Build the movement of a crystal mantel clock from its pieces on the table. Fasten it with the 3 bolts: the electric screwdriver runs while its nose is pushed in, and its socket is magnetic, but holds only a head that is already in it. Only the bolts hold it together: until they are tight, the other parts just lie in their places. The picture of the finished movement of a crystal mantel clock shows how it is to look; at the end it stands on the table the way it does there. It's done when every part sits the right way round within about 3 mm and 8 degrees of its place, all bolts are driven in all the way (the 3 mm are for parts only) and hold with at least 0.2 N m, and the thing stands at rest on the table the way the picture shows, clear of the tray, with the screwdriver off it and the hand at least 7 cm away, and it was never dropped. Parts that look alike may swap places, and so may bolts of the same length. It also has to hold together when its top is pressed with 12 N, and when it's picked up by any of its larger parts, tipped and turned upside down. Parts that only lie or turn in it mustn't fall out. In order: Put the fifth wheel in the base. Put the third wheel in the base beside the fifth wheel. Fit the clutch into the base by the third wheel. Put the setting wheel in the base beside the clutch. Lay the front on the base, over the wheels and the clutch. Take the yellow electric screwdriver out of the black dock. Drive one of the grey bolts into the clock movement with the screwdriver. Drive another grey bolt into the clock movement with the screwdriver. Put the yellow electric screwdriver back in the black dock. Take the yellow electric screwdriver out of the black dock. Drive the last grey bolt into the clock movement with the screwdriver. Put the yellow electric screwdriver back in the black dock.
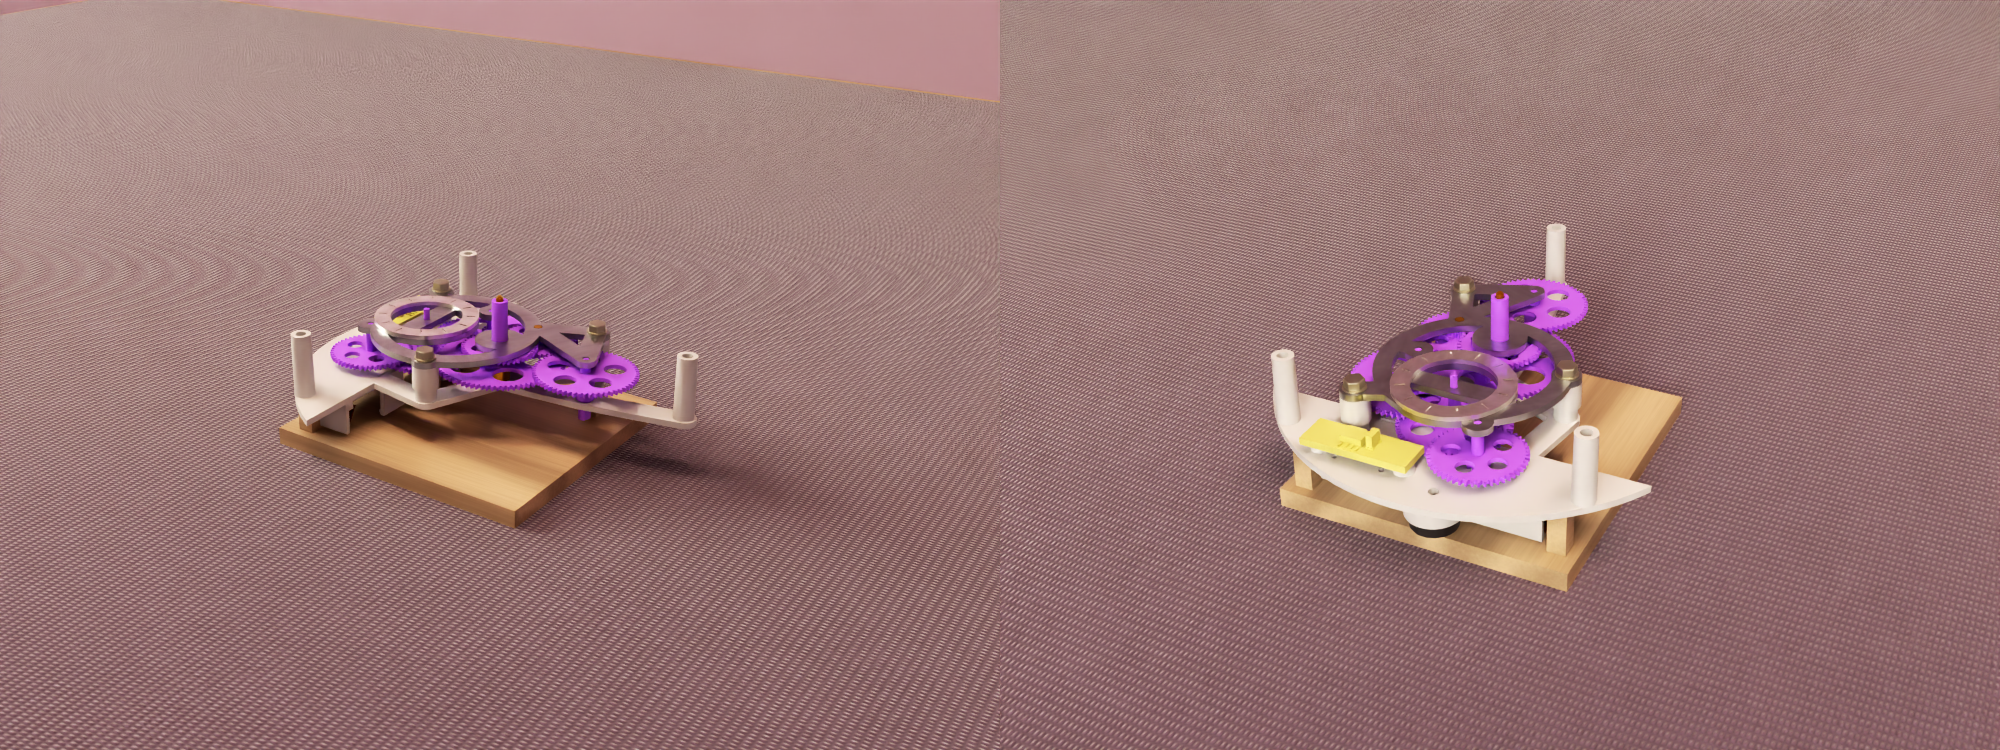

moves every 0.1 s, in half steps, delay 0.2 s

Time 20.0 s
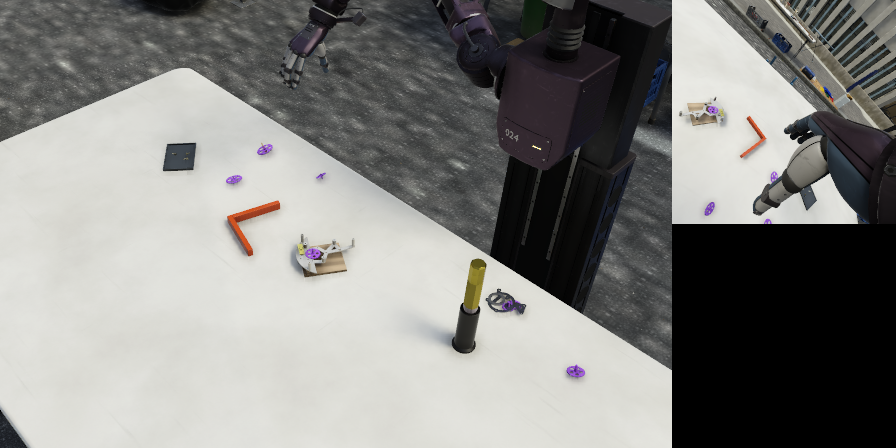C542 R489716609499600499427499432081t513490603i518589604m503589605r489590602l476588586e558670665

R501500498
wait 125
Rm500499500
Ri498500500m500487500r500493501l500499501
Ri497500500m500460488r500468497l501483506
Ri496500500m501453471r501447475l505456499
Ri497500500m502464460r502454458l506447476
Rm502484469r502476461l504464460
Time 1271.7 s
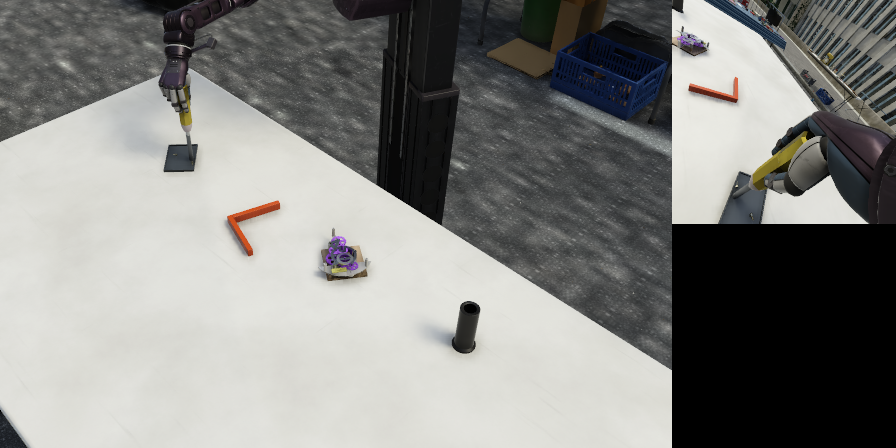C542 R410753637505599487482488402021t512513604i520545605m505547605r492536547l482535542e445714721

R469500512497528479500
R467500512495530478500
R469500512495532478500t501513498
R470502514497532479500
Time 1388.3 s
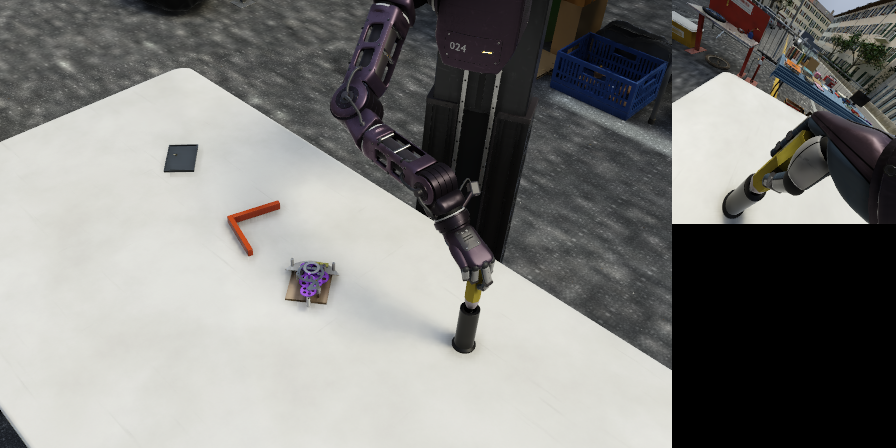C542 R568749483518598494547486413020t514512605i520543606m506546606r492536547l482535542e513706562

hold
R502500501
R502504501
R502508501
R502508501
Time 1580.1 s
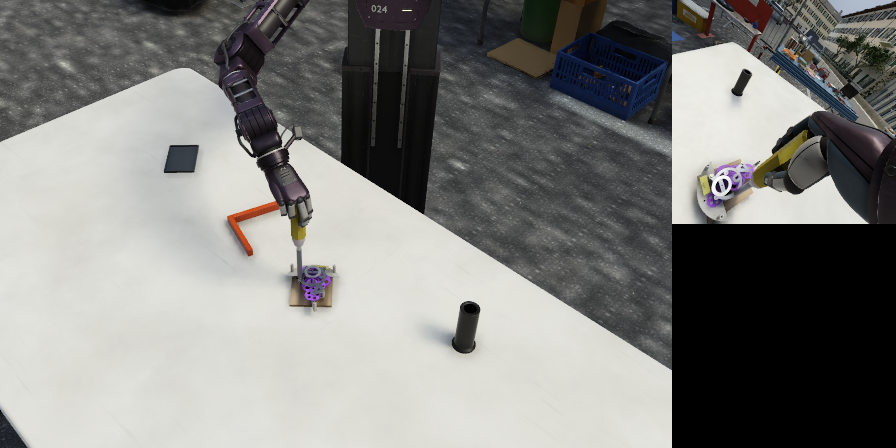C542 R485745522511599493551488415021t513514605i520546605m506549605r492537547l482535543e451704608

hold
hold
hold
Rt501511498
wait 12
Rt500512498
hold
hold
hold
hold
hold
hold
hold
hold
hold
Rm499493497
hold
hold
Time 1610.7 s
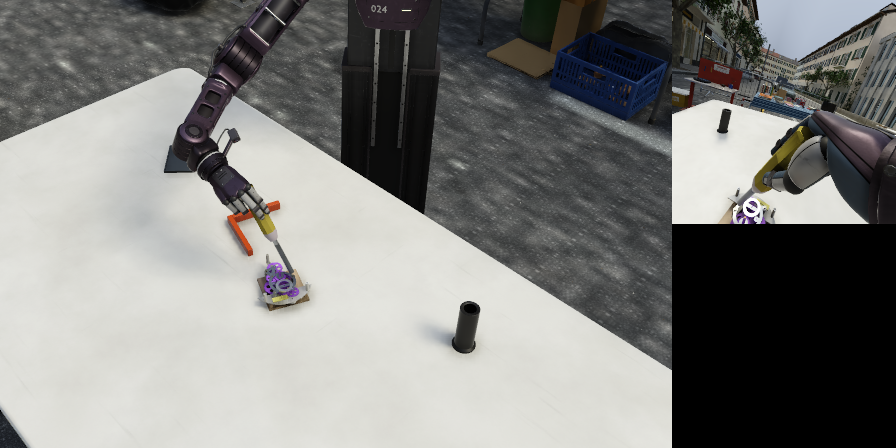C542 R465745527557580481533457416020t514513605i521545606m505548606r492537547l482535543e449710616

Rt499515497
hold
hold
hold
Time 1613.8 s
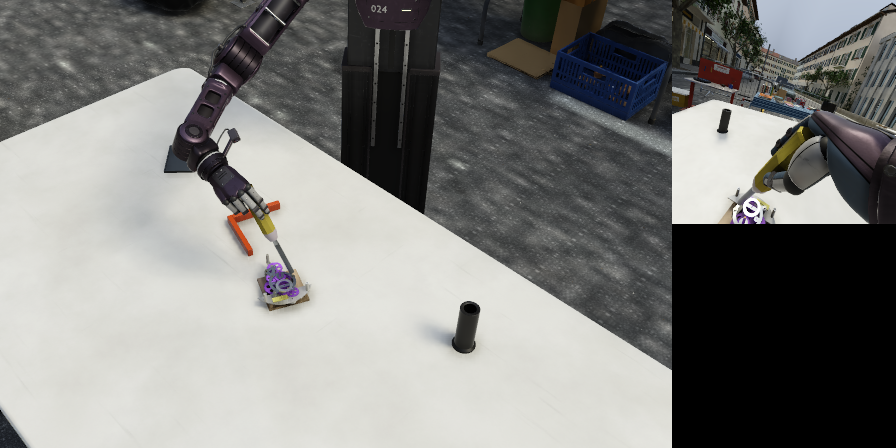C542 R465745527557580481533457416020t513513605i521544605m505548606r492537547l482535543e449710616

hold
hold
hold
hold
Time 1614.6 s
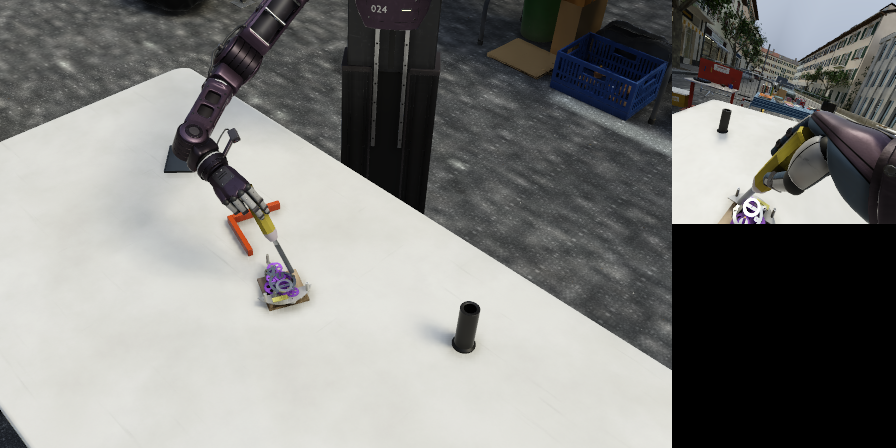C542 R465745527557580481533457416020t513513605i521544605m505548606r492537547l482535543e449710616

hold
hold
hold
hold
hold
hold
hold
hold
hold
Rt500516497
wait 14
Rt501516497
hold
hold
hold
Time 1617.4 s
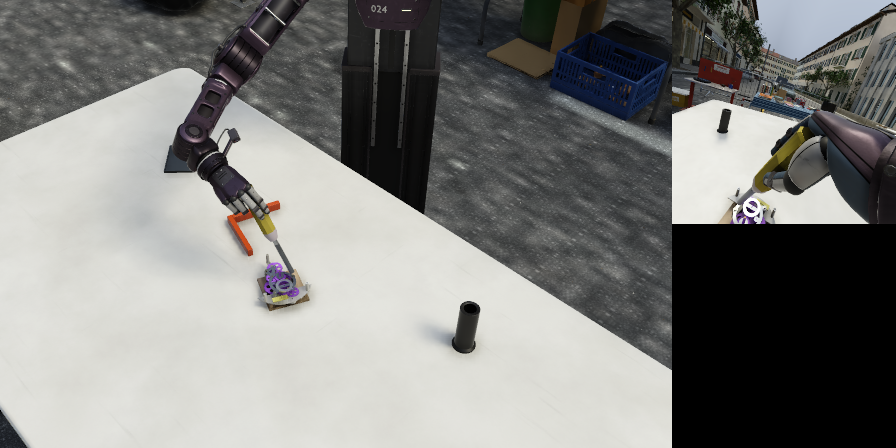C542 R465745527557580481533457416020t514513605i521544605m505548606r492537547l482535543e449710616

hold
Rt500515497
hold
hold
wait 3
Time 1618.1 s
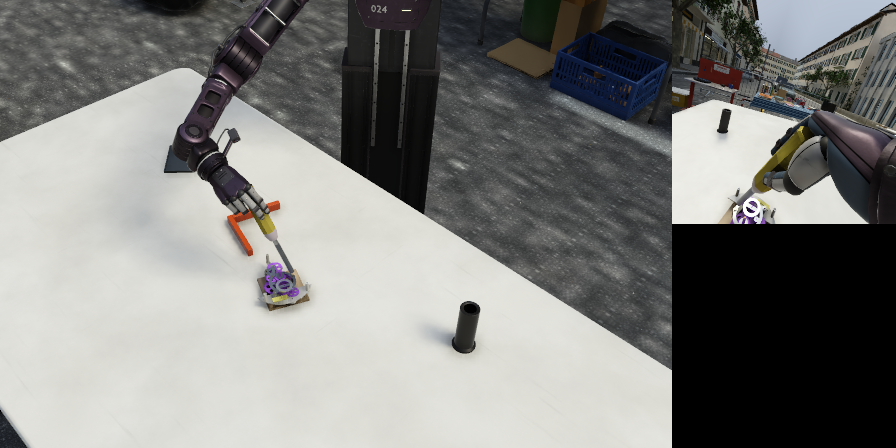C542 R465745527557580481533457416020t514513604i521545606m505548606r492537547l482535543e449710616

hold
hold
hold
Rt499515497
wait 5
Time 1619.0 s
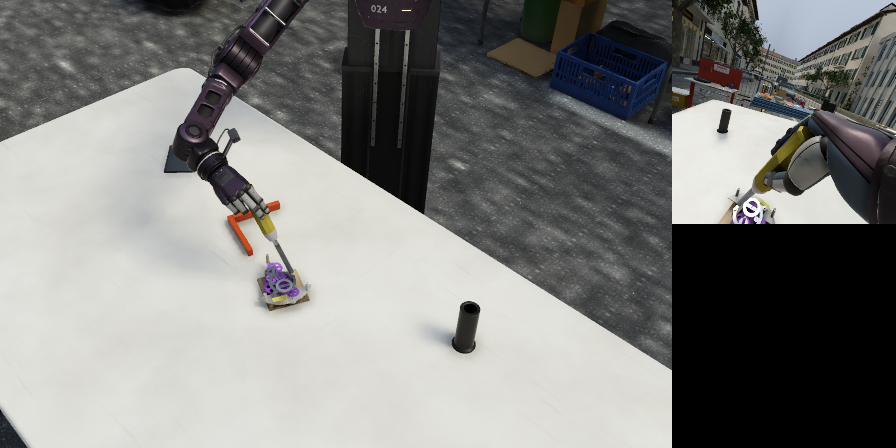C542 R465745527557580481533457416020t513513604i521544606m505548606r492537547l482535543e449710616

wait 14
Ri498496498
hold
Rt501516498
hold
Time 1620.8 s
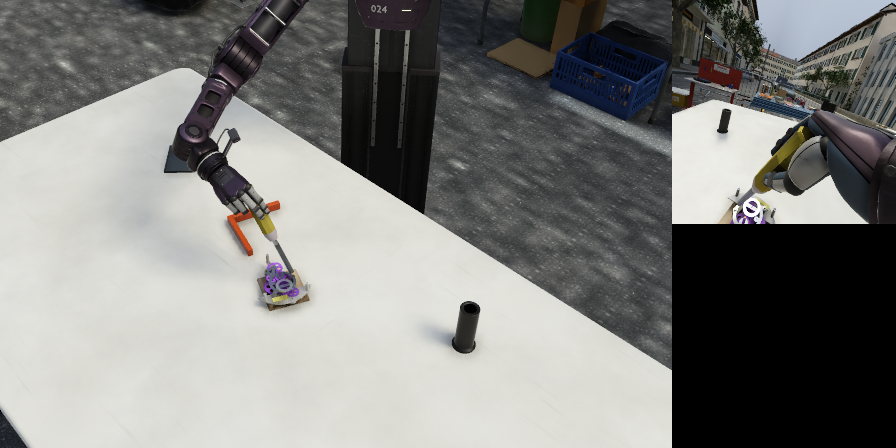C542 R465745527557580481533457416020t513513604i520544605m505548606r492537547l482535543e449710616

hold
hold
Rt500516497
hold
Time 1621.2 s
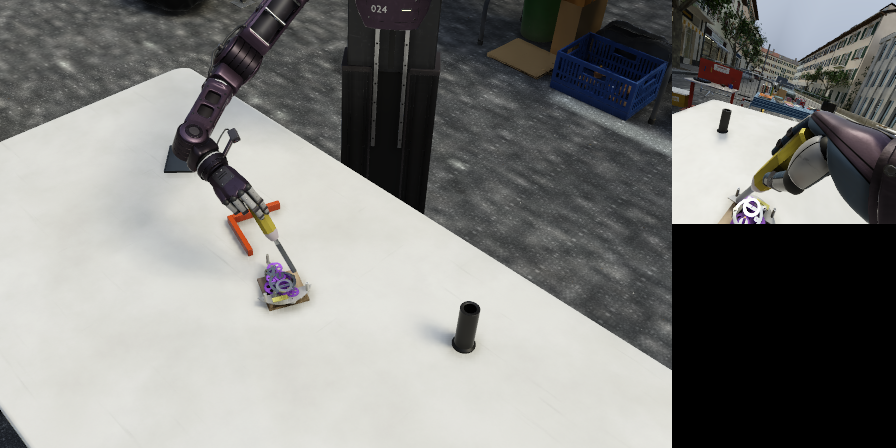C542 R465745527557580481533457416020t514513605i520545605m505548606r492537547l482535543e449710616

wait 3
Rt499515497
hold
hold
Ri500497499
hold
hold
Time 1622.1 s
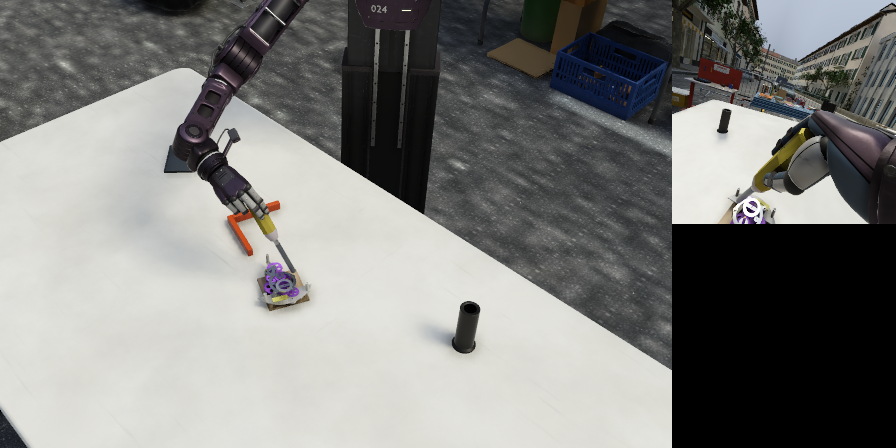C542 R465745527557580481533457416020t513513605i520544605m505548606r492537547l482535543e449710616

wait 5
Rt500516497
hold
hold
hold
hold
Rt501516497
hold
hold
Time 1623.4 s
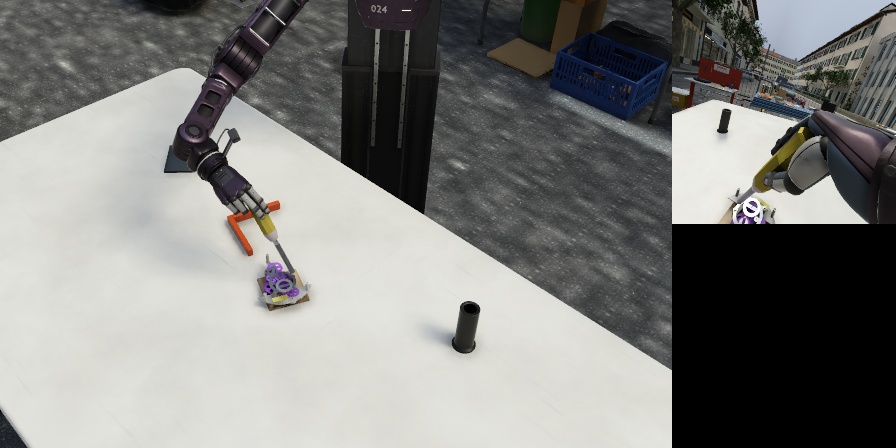C542 R465745527557580481533457416020t513513605i521544605m505548606r492537547l482535543e449710616

hold
hold
hold
hold
hold
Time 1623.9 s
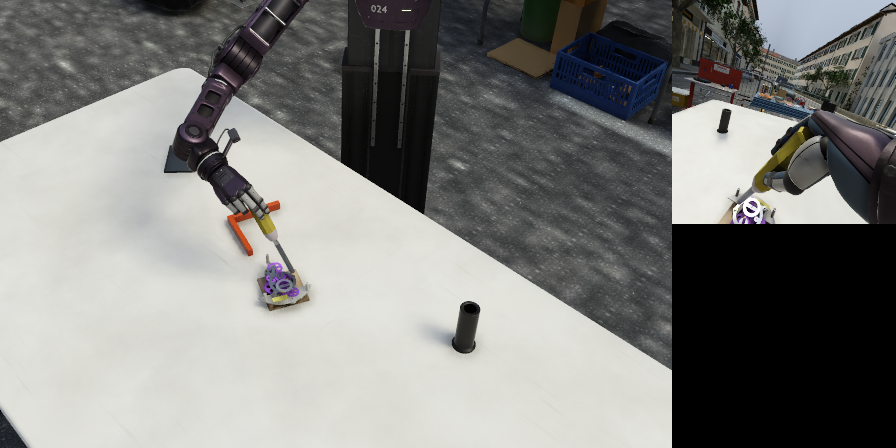C542 R465745527557580481533457416020t514513604i521545605m505548606r492537547l482535543e449710616

Rt500515497
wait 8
Rt499516498
hold
hold
hold
hold
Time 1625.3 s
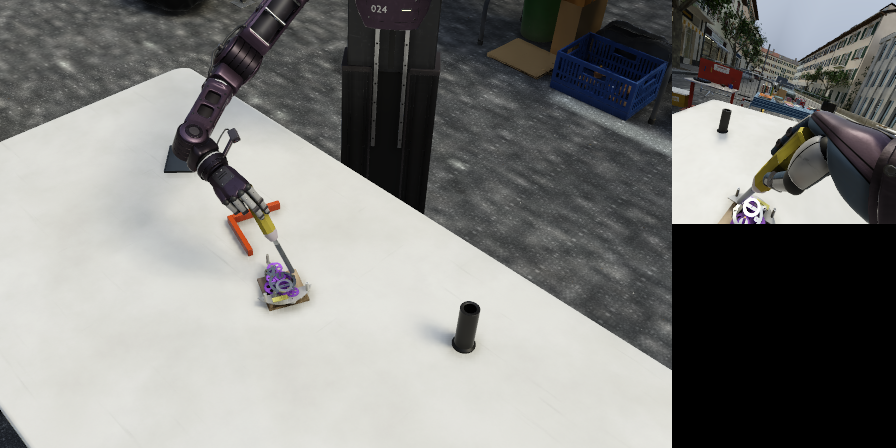C542 R465745527557580481533457416020t513513605i521545605m505548606r492537547l482535543e449710616

hold
hold
hold
hold
Rt500516497
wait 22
Rt501516497
hold
hold
hold
Rt499515497
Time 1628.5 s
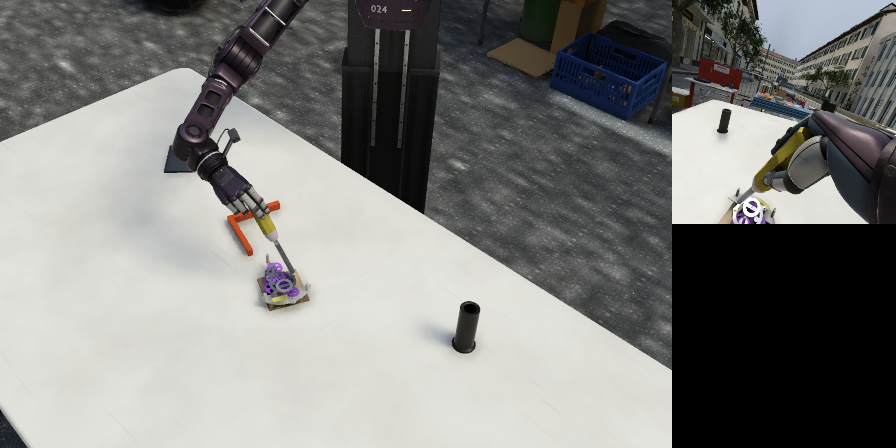C542 R465745527557580481533457416020t514513605i521545605m505548606r492537547l482535543e449710616

hold
hold
hold
Rt500516497
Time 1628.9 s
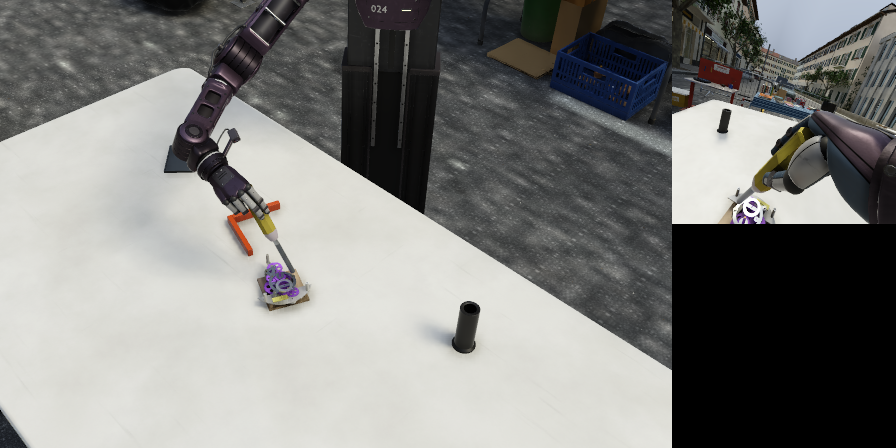C542 R465745527557580481533457416020t514513605i521545605m505548606r492537547l482535543e449710616

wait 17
Rt499516497
hold
hold
hold
hold
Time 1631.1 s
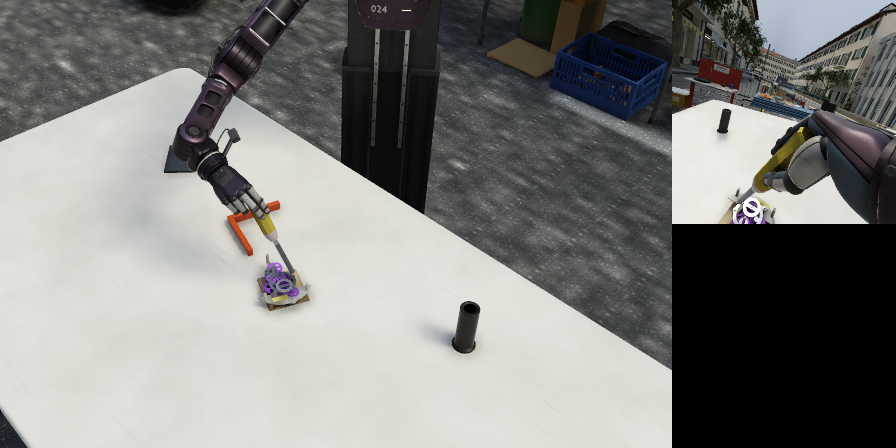C542 R465745527557580481533457416020t513513605i521545605m505548606r492537547l482535543e449710616

hold
Rt500516497
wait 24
Rt501516497
hold
hold
Rt500516497
hold
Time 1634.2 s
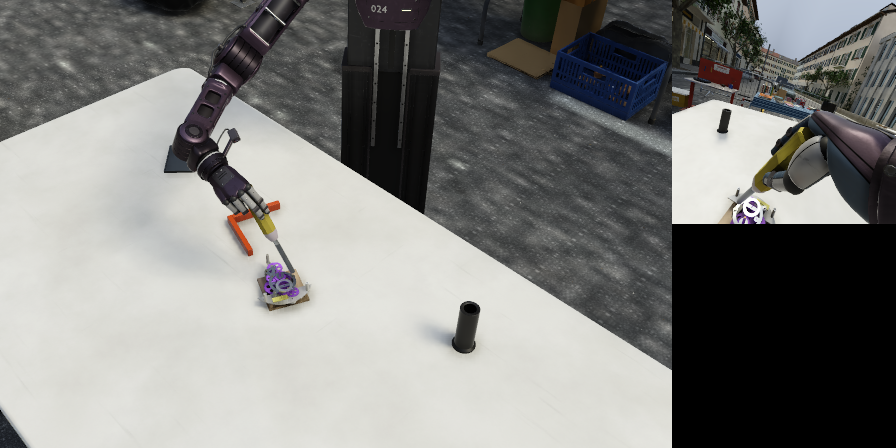C542 R465745527557580481533457416020t514513605i521545605m505548606r492537547l482535543e449710616

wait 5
Rt499516497
hold
hold
hold
hold
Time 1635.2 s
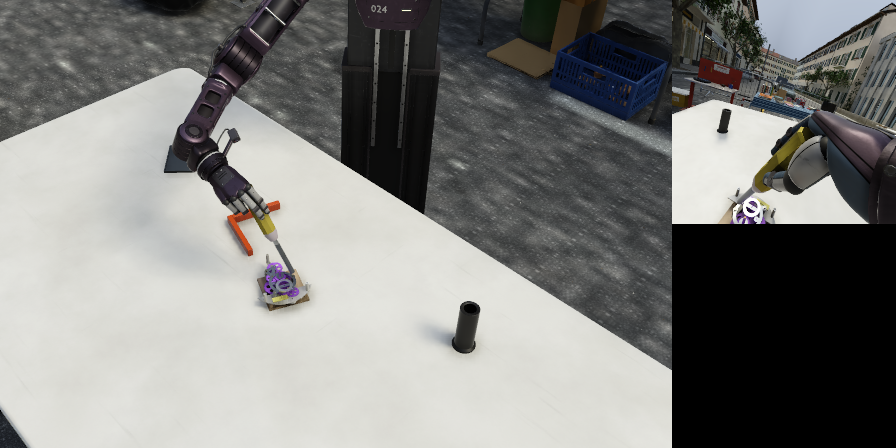C542 R465745527557580481533457416020t514513605i521545605m505548606r492537547l482535543e449710616

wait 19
Ri498496499
hold
hold
hold
hold
hold
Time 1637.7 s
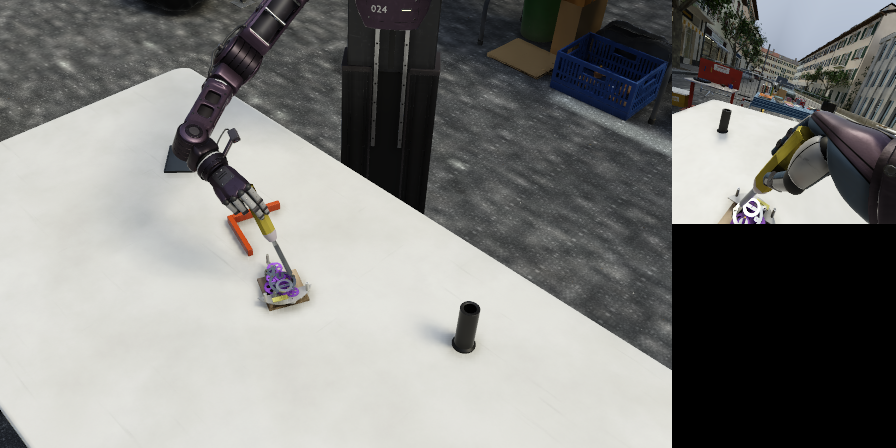C542 R465745527557580481533457416020t513513605i520545606m505548606r492537547l482535543e449710616

hold
hold
hold
hold
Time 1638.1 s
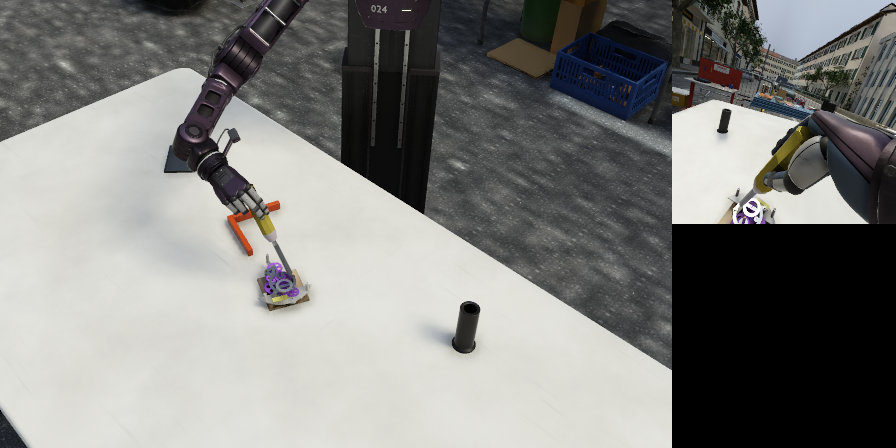C542 R465745527557580481533457416020t513513605i520545606m505548606r492537547l482535543e449710616

hold
hold
hold
hold
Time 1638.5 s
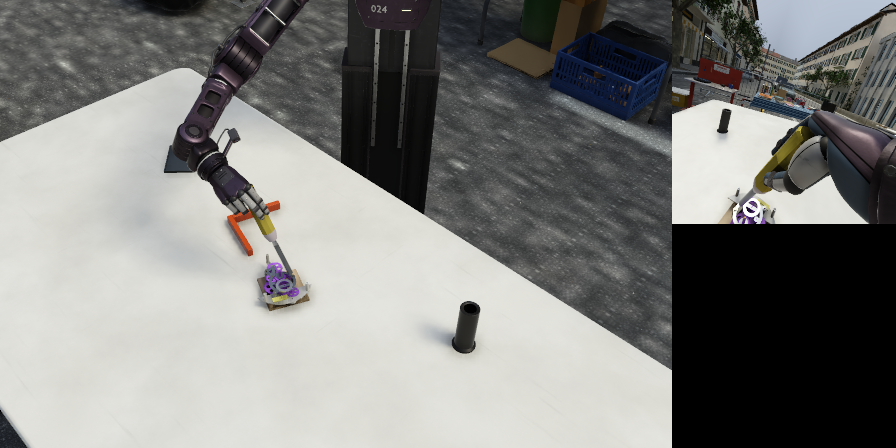C542 R465745527557580481533457416020t513513605i520545606m505548606r492537547l482535543e449710616

hold
hold
Ri500497499
hold
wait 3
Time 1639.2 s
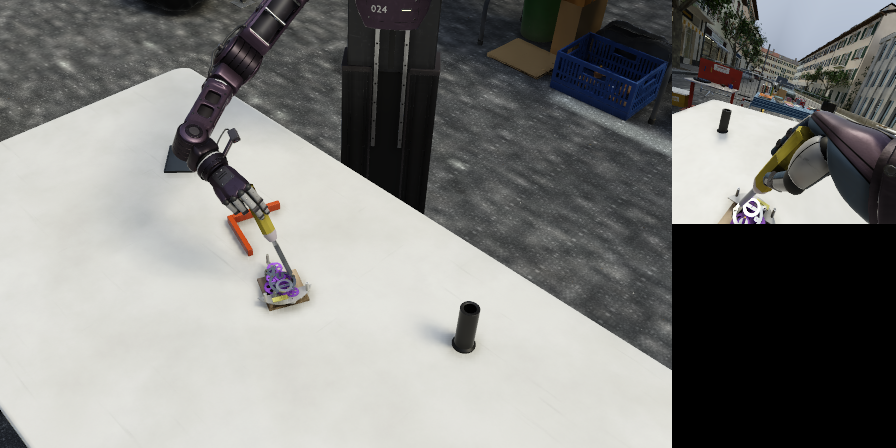C542 R465745527557580481533457416020t513513605i520545606m505548606r492537547l482535543e449710616

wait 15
R509492501501500506500
R520486498503500514500
R532478494505500522500
R539474491505500526500
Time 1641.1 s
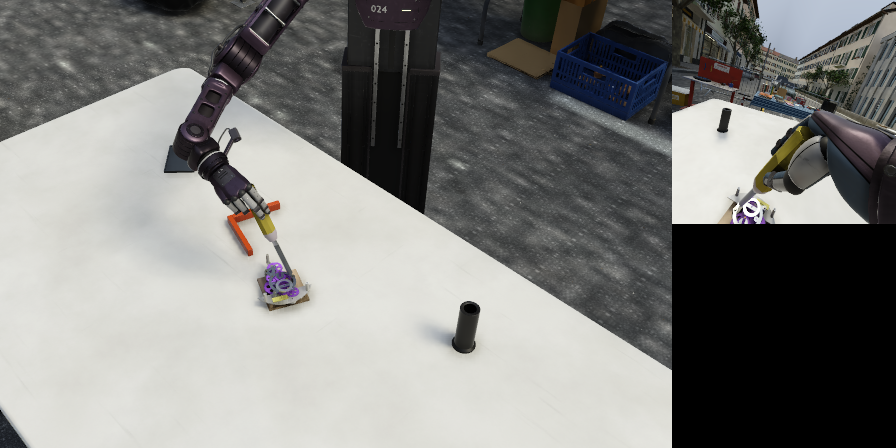C542 R466744527555581482534458416020t513513605i520545606m505548606r492537547l482535543e449710616

R543470491505500529500
R547470492507500530500e485470490
R549468493507500530500
R550466491507500530500
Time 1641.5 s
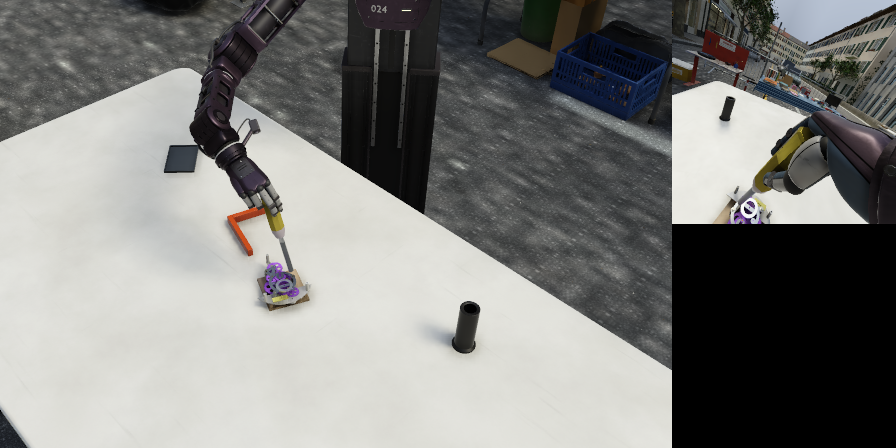C542 R472740525539591486541469414020t513513605i520545606m505548606r492537547l482535543e447707616

R532458487506506525500
R506450483505516515500
R482452479503524507500
R469462478502528501500m499489494
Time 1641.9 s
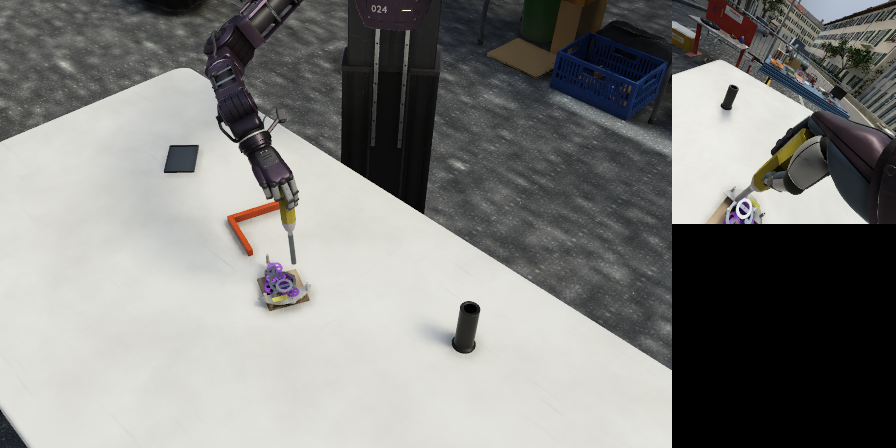C542 R479734523522597489544481412020t513513605i520545606m505548606r492537547l482535543e446701612

R464470478500530500500
R463474477500532500500
R464472475500532500500
R464474475502532501500
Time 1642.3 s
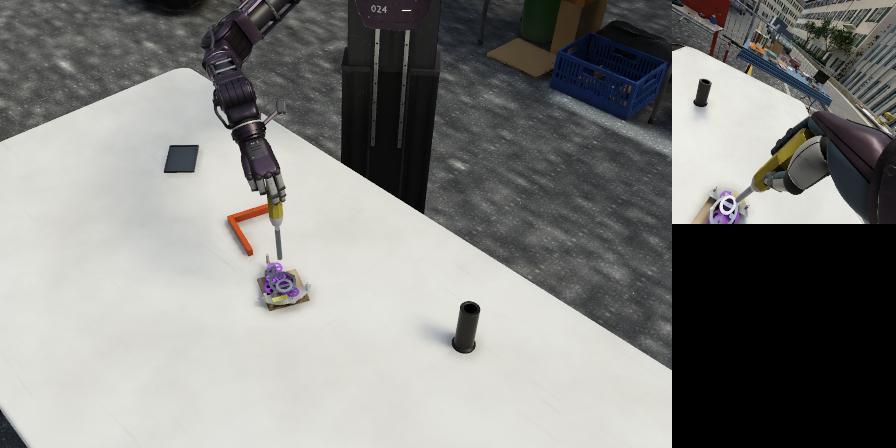C542 R473727518518597487526483405020t513513605i520545606m505548606r492537547l482535543e445697610

R467474477502532501500
R470476479500528500500
R474478481500526500500
R479480485500522500500
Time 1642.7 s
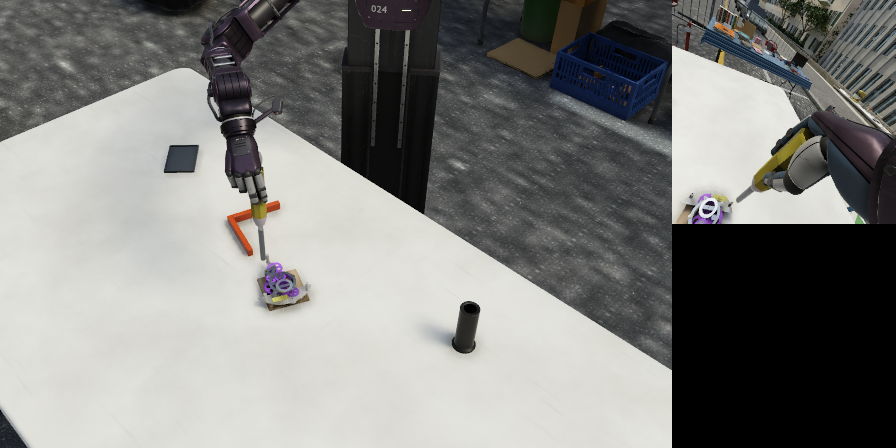C542 R465723513515598485505484401020t513513605i520545606m505548606r492537547l482535543e446694607

R486484492502514501500
R495490497
R500494500499502502500
hold
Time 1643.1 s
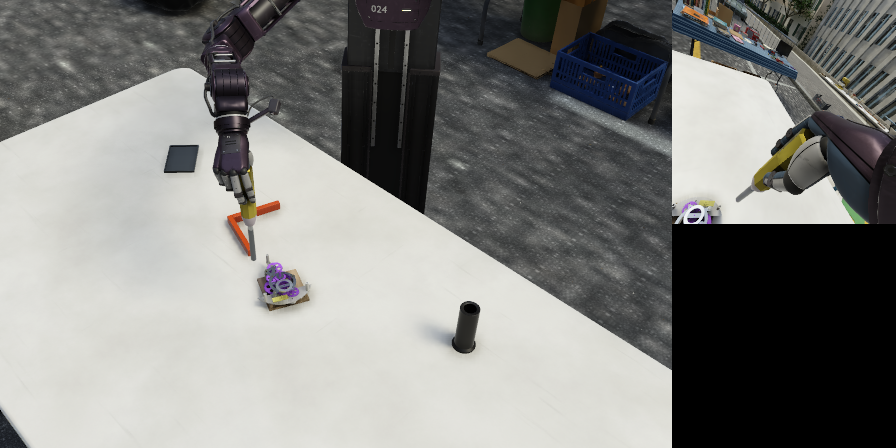C542 R461720510514598484493485401020t513513605i520545606m505548606r492537547l482535543e447692605

hold
R502496504500500500500
hold
Rt499516497i499496498
hold
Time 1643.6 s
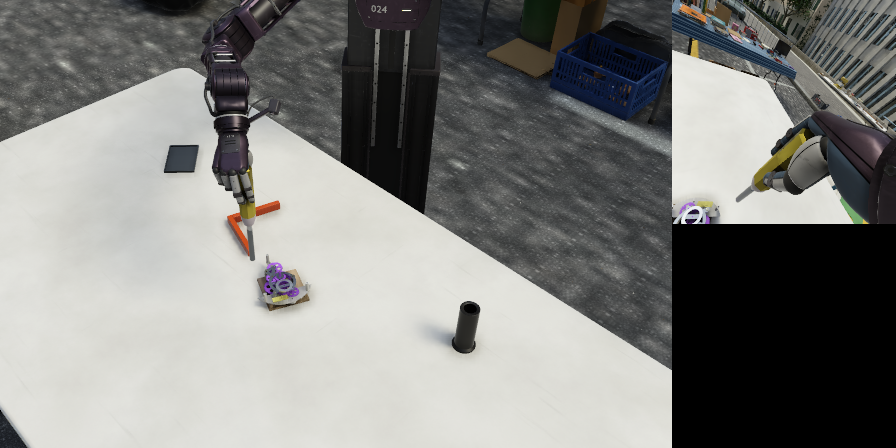C542 R461720510513598483492484402020t513513605i520545606m505548606r492537547l482535543e447692605

Ri499497499 B501500504
B502502514
B504504528
Rm500490495 B506506542
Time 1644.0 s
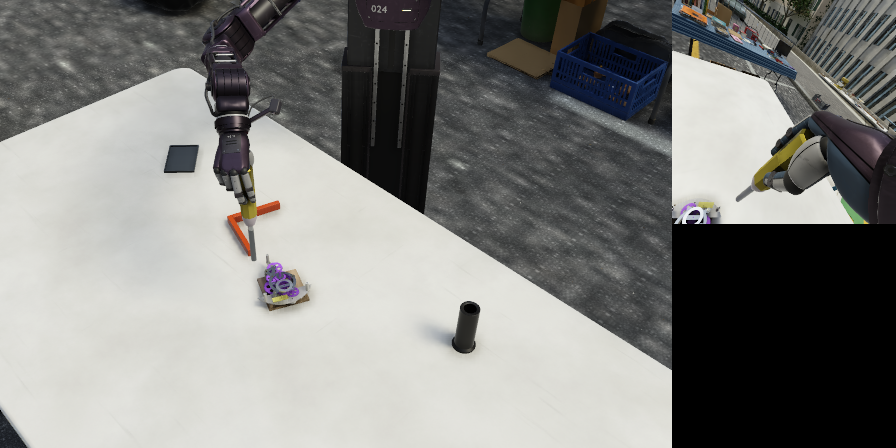C542 R462720509514598483493484402020t513513605i520545605m505548606r492537547l482535543e447692605

B508507554
B510508564
B511509569
B511510573
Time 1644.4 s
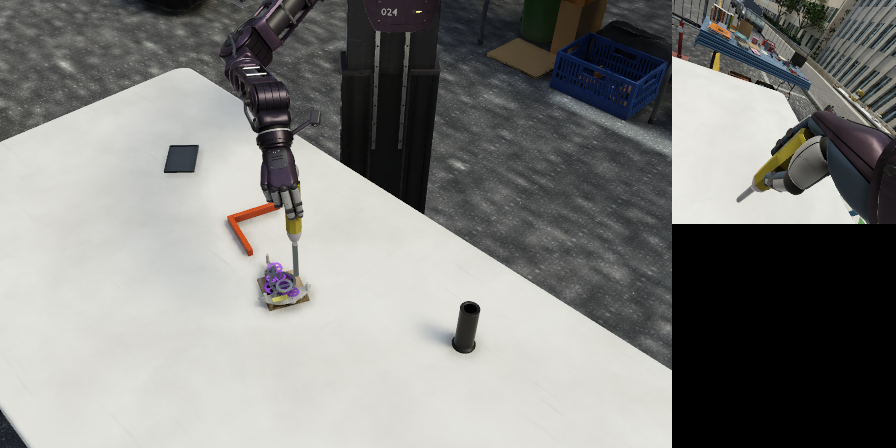C542 R488720497516598485507484402020t513513605i520545606m506548606r492537547l482535543e458692591

B511510573
B511510572
B510509566
B509508559
